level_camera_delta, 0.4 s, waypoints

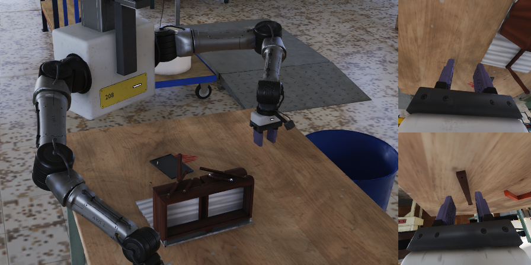R -58 1109 1168, 37 86 -34, 68 0 73, 42. L 240 971 1814, 0 100 0, -87 0 -50, 42. Base. Camera 1174, 1 46 89, 100 -2 0

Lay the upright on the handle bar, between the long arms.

R504506498500500500492 L500500500500500500500 B500500500
